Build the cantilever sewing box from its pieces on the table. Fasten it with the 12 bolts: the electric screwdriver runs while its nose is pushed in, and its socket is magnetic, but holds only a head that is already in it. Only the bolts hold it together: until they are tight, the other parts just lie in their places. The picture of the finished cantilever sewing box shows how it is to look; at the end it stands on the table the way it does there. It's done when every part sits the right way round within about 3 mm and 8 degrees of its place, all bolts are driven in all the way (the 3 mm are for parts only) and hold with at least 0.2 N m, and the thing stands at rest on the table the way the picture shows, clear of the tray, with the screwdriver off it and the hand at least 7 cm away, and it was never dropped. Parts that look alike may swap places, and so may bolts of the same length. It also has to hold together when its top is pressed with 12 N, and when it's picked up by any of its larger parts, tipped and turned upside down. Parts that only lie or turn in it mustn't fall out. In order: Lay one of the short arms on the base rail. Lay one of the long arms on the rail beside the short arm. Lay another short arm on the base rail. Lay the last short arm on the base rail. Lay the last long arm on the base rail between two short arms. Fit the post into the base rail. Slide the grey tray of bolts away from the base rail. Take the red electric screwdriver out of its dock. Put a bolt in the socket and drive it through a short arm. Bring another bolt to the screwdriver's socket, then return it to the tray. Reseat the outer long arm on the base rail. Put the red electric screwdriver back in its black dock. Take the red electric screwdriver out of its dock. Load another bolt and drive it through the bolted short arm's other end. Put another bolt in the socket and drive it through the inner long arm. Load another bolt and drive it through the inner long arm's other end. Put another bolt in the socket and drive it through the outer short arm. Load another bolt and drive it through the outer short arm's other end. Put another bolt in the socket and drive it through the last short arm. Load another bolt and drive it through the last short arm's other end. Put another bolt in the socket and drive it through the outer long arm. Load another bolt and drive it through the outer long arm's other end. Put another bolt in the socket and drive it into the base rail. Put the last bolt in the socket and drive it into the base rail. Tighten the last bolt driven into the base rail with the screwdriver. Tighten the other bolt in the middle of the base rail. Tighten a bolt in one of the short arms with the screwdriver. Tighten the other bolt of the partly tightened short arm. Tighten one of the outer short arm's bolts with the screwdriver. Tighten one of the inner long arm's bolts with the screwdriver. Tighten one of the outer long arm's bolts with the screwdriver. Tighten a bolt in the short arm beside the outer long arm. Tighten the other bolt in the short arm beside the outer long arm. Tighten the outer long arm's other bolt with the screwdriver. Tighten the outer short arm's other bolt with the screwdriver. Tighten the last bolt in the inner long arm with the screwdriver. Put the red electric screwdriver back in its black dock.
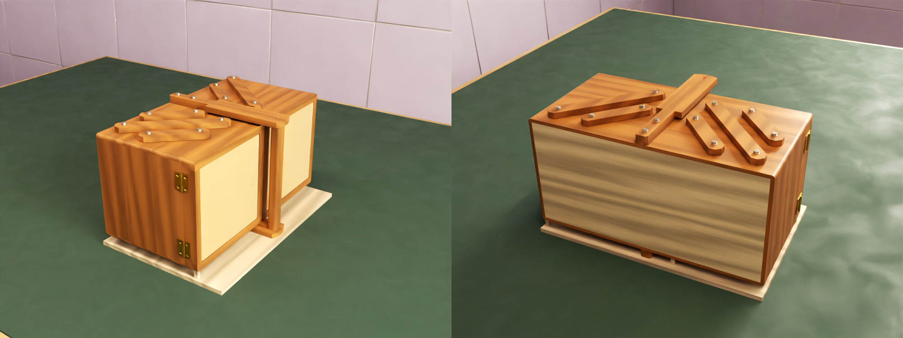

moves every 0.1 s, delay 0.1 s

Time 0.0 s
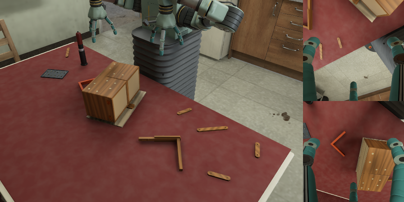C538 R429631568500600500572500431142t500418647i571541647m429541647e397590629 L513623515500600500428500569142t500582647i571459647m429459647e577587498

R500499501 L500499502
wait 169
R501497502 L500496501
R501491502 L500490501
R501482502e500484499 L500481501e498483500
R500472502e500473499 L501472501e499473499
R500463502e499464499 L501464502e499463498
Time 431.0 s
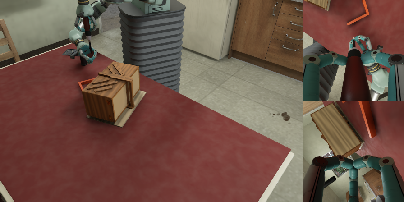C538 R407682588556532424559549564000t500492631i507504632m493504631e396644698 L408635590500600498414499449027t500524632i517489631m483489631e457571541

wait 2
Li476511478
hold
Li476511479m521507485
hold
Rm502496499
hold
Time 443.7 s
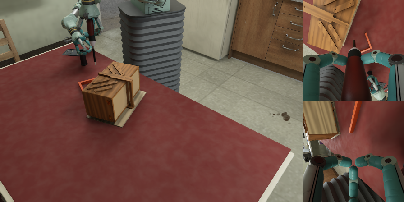C538 R394679612551565443486571569009t500488633i511506633m489506633e385625711 L427620534498600493415495448027t500524632i517489631m483489631e498567526

R486494528499482521500 L538491444502501499500
R485495528499482520500t500499500i500501500 L538495445503501499500
R484497529499482520500 L535502450503501499500
R483499529499482520500 L530508457503500499500
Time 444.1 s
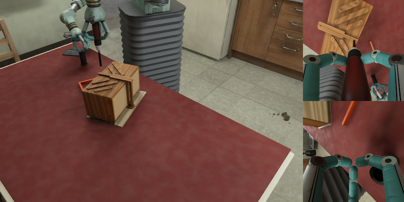C538 R391679619547573451462567564009t500488633i511506633m489506633e383620714 L437618519499600496414497449027t500524632i517489631m483489631e507569524

R483500530499481520500 L520511471502500500500
R483500530500481520500 L512512484
R483501530501481519500 L506509494t500489493
R483503530501480519500i501500500m499500500
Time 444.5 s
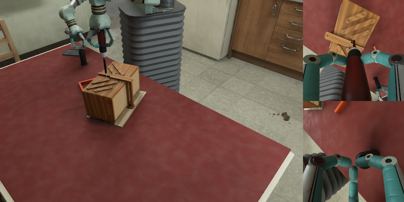C538 R385679628539582458438557554010t500487633i511507633m489506633e382614718 L443622510499600498414499449027t500524632i517489631m483489631e512572523

R483505530501480518500
R482507531501480518500 L501498502
R481508530502480518500
R481509530502480518500t500499500m499501500
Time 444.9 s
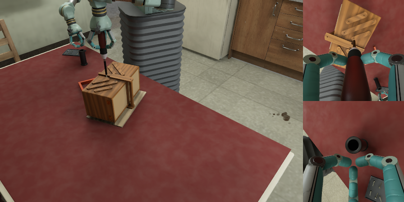C538 R380681637531589467419543540010t500487633i512507633m488506633e381609722 L443624509499600498414498449027t500524632i517489631m483489631e513573523

R481509531503479518500
R481508532503479517500
R482509532504479517500
R482509532504479516500
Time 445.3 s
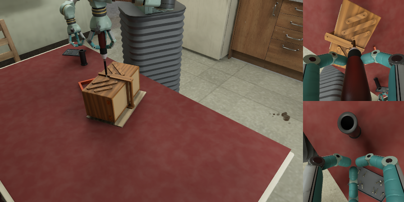C538 R374684646520595475406526522012t500486633i512507633m488507633e381606725 L443624509499600498414498449027t500524632i517489631m483489631e513573523

R482510531505478516500
R481510531505478516500
R480511531506478515500
R480511531506479515500
